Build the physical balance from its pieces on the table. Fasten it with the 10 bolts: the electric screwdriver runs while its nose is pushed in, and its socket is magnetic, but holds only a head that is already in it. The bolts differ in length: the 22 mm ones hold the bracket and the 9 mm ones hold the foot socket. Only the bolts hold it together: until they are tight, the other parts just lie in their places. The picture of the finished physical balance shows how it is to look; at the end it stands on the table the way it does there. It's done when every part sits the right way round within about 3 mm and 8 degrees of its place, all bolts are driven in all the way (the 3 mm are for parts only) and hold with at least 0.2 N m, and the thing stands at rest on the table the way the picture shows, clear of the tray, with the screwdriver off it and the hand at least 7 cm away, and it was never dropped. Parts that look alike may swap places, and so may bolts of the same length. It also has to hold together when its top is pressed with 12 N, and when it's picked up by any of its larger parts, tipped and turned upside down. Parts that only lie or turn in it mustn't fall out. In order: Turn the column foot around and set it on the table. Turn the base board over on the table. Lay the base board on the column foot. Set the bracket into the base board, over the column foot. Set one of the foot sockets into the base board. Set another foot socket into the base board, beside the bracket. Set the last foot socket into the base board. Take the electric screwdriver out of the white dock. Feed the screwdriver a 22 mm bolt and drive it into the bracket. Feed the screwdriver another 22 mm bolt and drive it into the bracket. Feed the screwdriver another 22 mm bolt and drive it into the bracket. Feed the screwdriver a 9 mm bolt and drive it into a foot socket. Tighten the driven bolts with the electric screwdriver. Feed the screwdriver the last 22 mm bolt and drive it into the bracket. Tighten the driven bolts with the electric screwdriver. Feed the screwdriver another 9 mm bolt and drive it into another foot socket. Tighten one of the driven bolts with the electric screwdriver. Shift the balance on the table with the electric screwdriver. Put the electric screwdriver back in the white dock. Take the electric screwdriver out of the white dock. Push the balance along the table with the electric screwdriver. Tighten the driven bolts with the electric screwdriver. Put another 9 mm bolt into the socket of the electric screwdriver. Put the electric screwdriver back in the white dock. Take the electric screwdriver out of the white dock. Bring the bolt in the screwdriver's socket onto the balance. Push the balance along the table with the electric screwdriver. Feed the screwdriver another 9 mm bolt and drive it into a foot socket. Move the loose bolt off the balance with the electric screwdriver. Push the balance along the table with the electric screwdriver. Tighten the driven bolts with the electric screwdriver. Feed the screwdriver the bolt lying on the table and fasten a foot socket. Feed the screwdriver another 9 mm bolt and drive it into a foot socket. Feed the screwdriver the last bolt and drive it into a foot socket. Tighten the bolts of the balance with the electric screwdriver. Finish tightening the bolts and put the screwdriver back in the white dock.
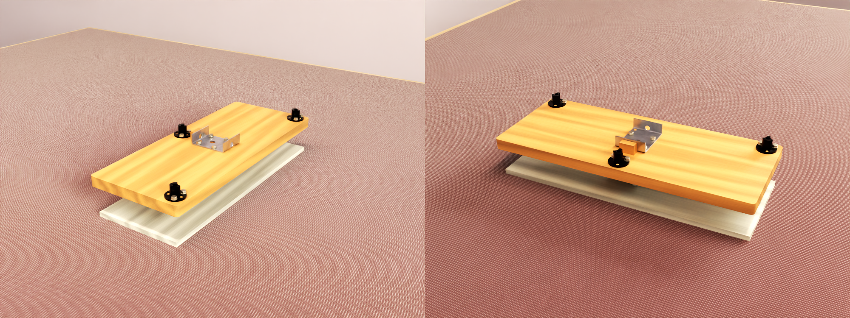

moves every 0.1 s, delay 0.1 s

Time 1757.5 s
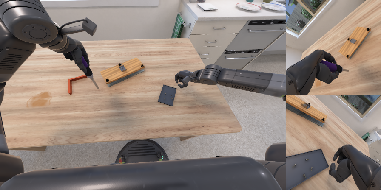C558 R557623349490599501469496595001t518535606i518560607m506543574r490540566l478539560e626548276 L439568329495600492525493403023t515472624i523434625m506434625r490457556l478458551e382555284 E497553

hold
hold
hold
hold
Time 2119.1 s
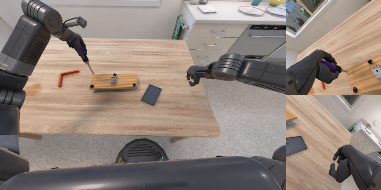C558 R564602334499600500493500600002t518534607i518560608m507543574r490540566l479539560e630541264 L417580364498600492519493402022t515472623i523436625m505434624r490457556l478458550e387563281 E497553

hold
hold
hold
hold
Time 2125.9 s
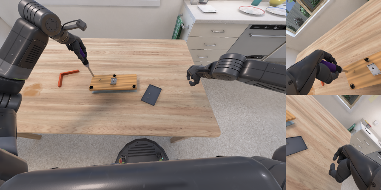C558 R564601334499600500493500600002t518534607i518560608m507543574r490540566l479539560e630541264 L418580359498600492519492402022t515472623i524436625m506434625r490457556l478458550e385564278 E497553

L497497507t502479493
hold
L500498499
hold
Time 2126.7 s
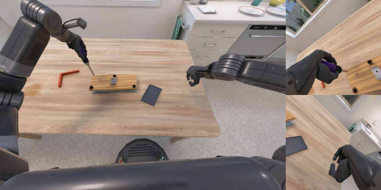C558 R564602334499600500493500600002t518534607i518560608m507543574r490540566l479539560e630541264 L417580362498600492519493402022t515472624i524436625m506434625r490457556l478458550e386564280 E497553

hold
hold
hold
hold
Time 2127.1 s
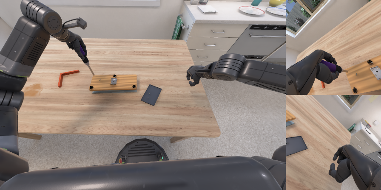C558 R564602334499600500493500600002t518534607i518560608m507543574r490540566l479539560e630541264 L417580362498600492519493402022t515472624i524436625m506434625r490457556l478458550e386564280 E497553

hold
hold
hold
hold
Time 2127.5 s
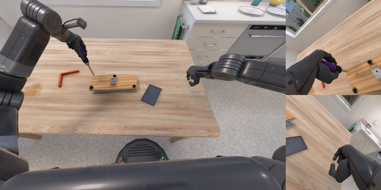C558 R564602334499600500493500600002t518534607i518560608m507543574r490540566l479539560e630541264 L417580362498600492519493402022t515472624i524436625m506434625r490457556l478458550e386564280 E497553

hold
hold
hold
hold
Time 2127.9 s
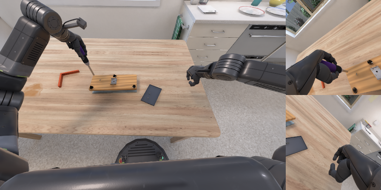C558 R564602334499600500493500600002t518534607i518560608m507543574r490540566l479539560e630541264 L417580362498600492519493402022t515472624i524436625m506434625r490457556l478458550e386564280 E497553

hold
hold
hold
hold
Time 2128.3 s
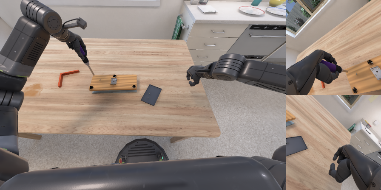C558 R564602334499600500493500600002t518534607i518560608m507543574r490540566l479539560e630541264 L417580362498600492519493402022t515472624i524436625m506434625r490457556l478458550e386564280 E497553

hold
hold
hold
hold
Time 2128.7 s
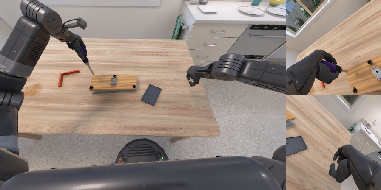C558 R564602334499600500493500600002t518534607i518560608m507543574r490540566l479539560e630541264 L417580362498600492519493402022t515472624i524436625m506434625r490457556l478458550e386564280 E497553

hold
hold
hold
hold
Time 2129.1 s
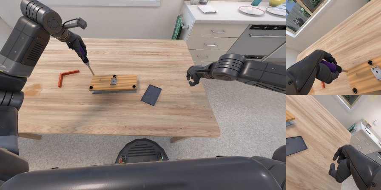C558 R564602334499600500493500600002t518534607i518560608m507543574r490540566l479539560e630541264 L417580362498600492519493402022t515472624i524436625m506434625r490457556l478458550e386564280 E497553

hold
hold
hold
hold
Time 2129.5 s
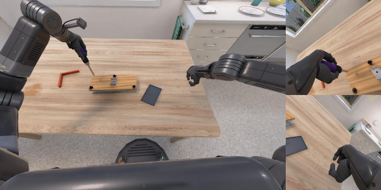C558 R564602334499600500493500600002t518534607i518560608m507543574r490540566l479539560e630541264 L417580362498600492519493402022t515472624i524436625m506434625r490457556l478458550e386564280 E497553

hold
hold
hold
hold
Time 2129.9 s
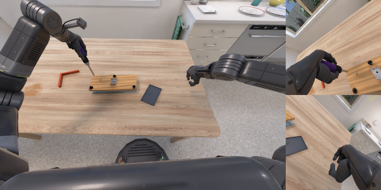C558 R564602334499600500493500600002t518534607i518560608m507543574r490540566l479539560e630541264 L417580362498600492519493402022t515472624i524436625m506434625r490457556l478458550e386564280 E497553

Lt502479493
hold
hold
hold
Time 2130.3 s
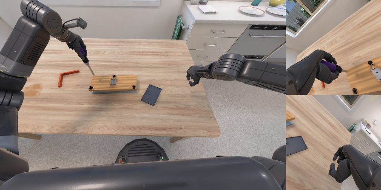C558 R564602334499600500493500600002t518534607i518560608m507543574r490540566l479539560e630541264 L417580362498600492519493402022t516472624i524436625m506434625r490457556l478458550e386564280 E497553

hold
hold
hold
hold
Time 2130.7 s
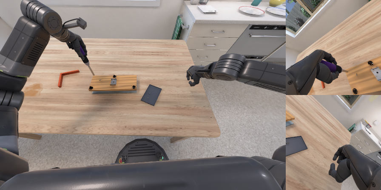C558 R564602334499600500493500600002t518534607i518560608m507543574r490540566l479539560e630541264 L417580362498600492519493402022t516472624i524436625m506434625r490457556l478458550e386564280 E497553

hold
hold
hold
hold
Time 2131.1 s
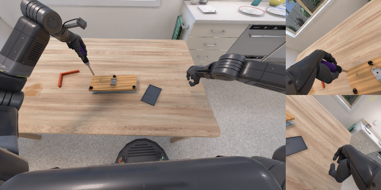C558 R564602334499600500493500600002t518534607i518560608m507543574r490540566l479539560e630541264 L417580362498600492519493402022t516472624i524436625m506434625r490457556l478458550e386564280 E497553

hold
hold
hold
hold
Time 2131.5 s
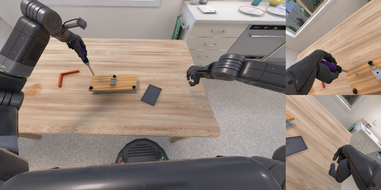C558 R564602334499600500493500600002t518534607i518560608m507543574r490540566l479539560e630541264 L417580362498600492519493402022t516472624i524436625m506434625r490457556l478458550e386564280 E497553

Lm500511496
hold
hold
hold
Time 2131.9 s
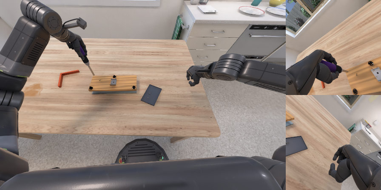C558 R564602334499600500493500600002t518534607i518560608m507543574r490540566l479539560e630541264 L417580362498600492519493402022t516472624i524436625m506434625r490457556l478458550e386564280 E497553

hold
hold
hold
L503499497
